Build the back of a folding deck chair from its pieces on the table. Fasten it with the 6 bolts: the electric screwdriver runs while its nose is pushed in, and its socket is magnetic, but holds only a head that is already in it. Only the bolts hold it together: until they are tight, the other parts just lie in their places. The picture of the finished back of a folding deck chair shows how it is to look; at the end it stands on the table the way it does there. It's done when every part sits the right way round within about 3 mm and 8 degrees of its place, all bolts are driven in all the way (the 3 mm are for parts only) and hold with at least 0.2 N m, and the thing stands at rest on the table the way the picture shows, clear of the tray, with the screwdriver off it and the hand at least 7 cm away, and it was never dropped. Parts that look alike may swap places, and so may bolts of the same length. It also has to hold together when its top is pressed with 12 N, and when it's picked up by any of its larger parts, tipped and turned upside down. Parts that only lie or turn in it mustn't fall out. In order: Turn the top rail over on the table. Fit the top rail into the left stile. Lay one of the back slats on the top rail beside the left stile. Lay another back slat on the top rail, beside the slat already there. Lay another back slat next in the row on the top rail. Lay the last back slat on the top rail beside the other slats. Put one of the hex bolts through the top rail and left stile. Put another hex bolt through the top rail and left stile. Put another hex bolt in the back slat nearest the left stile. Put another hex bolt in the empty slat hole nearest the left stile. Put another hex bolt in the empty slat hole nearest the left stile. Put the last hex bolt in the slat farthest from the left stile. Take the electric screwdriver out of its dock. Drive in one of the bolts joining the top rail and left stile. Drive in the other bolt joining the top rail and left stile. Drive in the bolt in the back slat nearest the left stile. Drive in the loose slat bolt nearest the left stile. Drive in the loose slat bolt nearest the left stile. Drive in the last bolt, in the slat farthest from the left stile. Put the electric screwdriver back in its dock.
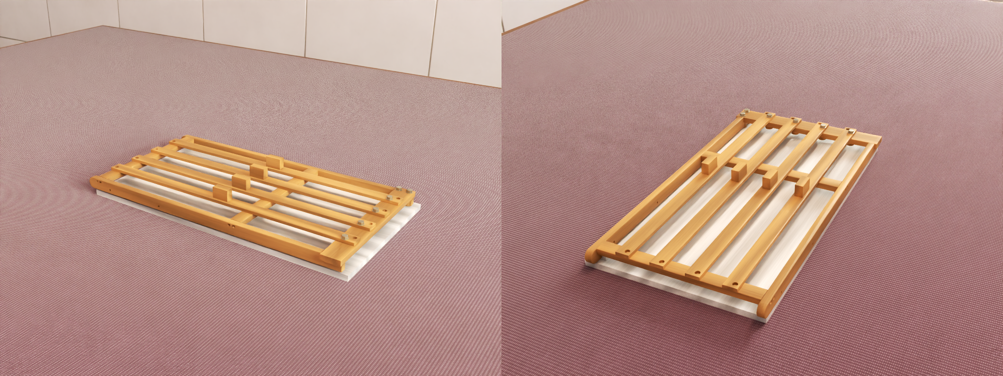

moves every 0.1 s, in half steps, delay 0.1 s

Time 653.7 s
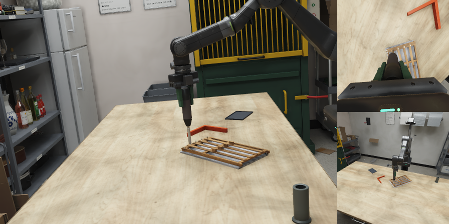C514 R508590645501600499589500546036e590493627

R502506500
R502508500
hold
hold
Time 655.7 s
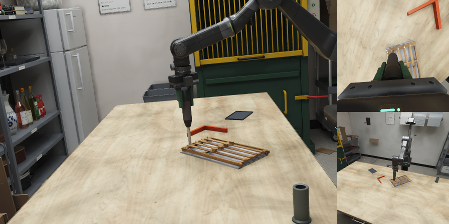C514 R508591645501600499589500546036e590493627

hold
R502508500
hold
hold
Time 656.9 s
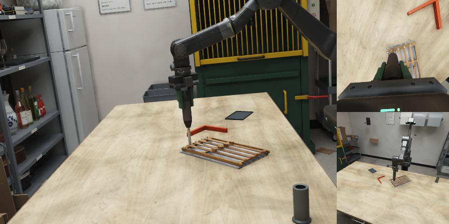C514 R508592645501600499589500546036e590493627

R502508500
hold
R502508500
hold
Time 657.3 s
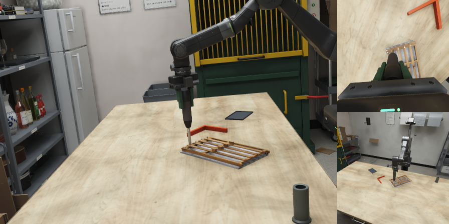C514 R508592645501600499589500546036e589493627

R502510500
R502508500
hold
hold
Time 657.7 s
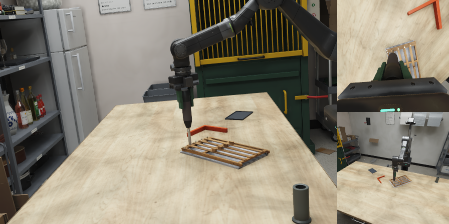C514 R508592645501600499589500546036e589493627

hold
hold
hold
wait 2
R502504500
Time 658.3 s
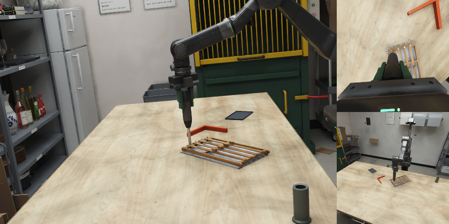C514 R508592645501600499589500546036e589493627

R502500500
R502498504
R503496506496500500500
R502498518488500501500
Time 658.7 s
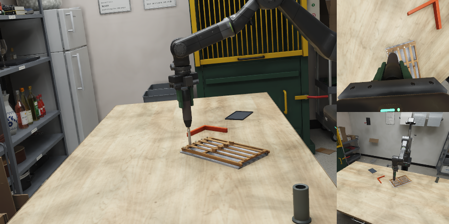C514 R508591646501600498589500546036e590493628

R503502532478500502500
R503504544472500501500
R503506548470500501500
R501510548470500501500
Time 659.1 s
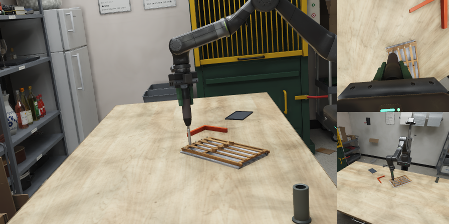C514 R508592654501597476589511545036e588497639

R501512548472500501500
R501512544474500503500
R502512540478502502500
R501502528486502501500
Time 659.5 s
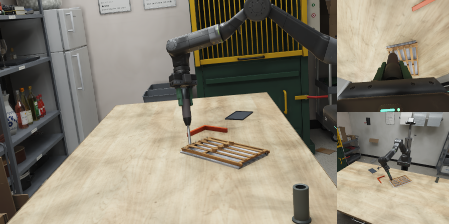C514 R508594663500590456588520542036e586503649

R501492512492500501500
R502482502
R502480498
R502482498
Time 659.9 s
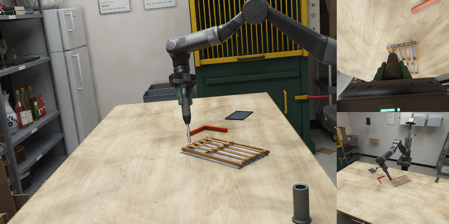C514 R508593666500588452588523541036e585506653

R502486498
hold
hold
hold
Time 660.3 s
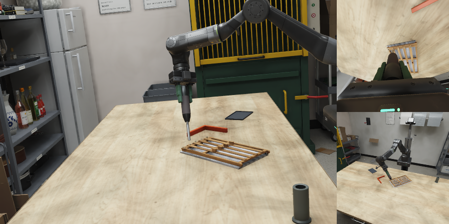C514 R508592665500588452588523541036e586505653

hold
hold
R502494500
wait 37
R502496496
R501492488506500501500
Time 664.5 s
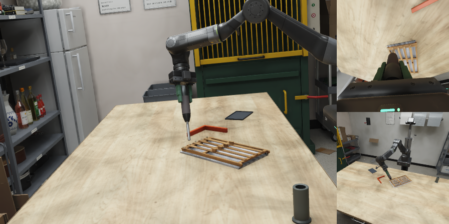C514 R508591666500588452588523541036e586505653

R502486478516500500500
R502480466524500499500
R504478459530500501500
R508480461532500501500
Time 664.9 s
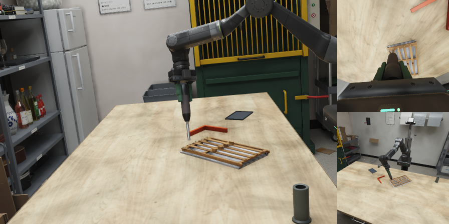C514 R508589659500595468588515544036e588498644

R515480466532500501500
R521484474532500499500
R524488481530500499500
R519494488522500500500
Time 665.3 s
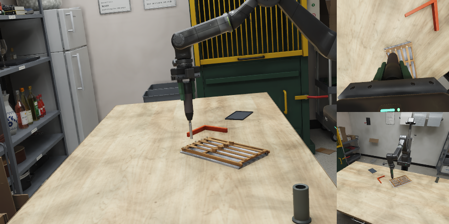C514 R512586653500600492589504546036e593489633

R511498493514500501500
R508500497
R506498499504500500500
hold
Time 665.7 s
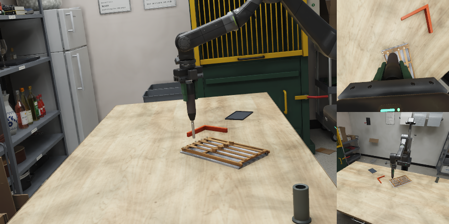C514 R514587652500600499589500546036e595488630

R504496498
hold
R502496500
hold
hold
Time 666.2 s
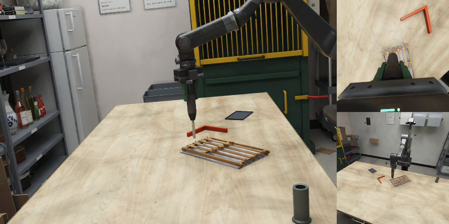C514 R514587652500600500589500546036e595488630

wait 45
R502496498
R503498494
R505502489
R505502489
R505502491
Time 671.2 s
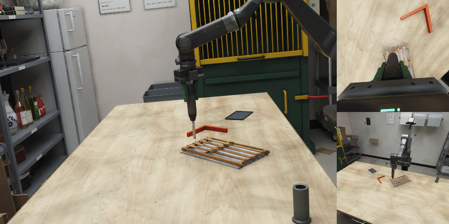C514 R514587651500600500589500546036e595488630

hold
hold
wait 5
R502498500
R502502498
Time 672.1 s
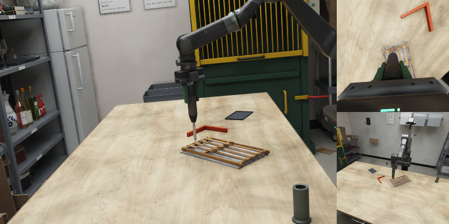C514 R514588650500600500589500546036e595488629

R502504498
R502504500
R504502500
hold
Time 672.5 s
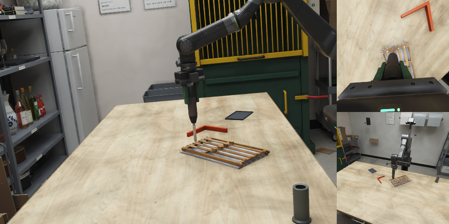C514 R514589650501600500589500546036e594488629

R502500500
R502504500
R502508500
R502508500
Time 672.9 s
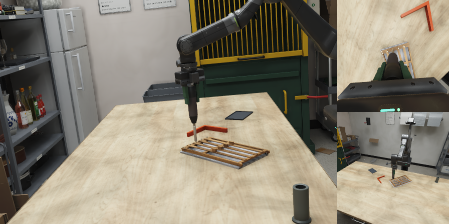C514 R515589650500600500589500546036e594488629

hold
hold
hold
hold
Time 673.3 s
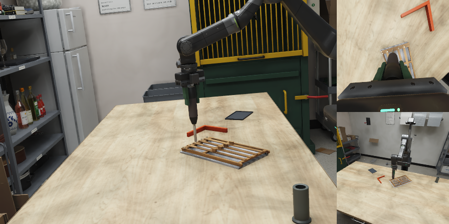C514 R515590650501600500589500546036e594488629

hold
R502504500
hold
R502506500
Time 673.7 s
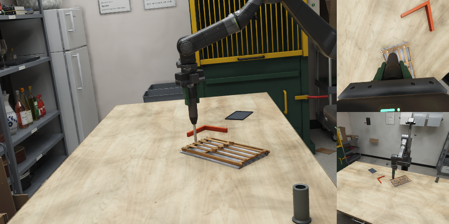C514 R515590650500600500589500546036e594488629

hold
hold
R502504500
R502506500
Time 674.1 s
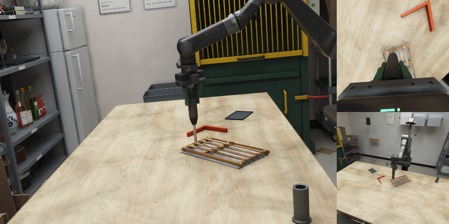C514 R515591650500600500589500546036e594489629

hold
hold
R502506500
hold
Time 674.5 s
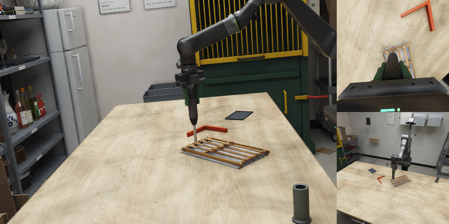C514 R515591650500600500589500546036e594489629

hold
hold
R502506500
hold
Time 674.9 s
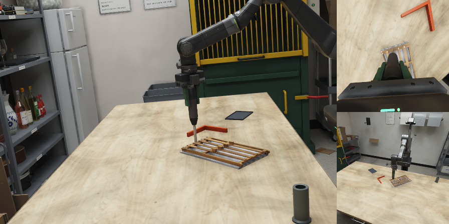C514 R515591650500600500589500546036e594489629

R502506500
hold
R502506500
hold
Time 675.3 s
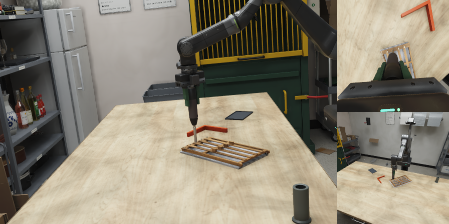C514 R515591650500600500589500546036e594489629

hold
R502506500
hold
hold
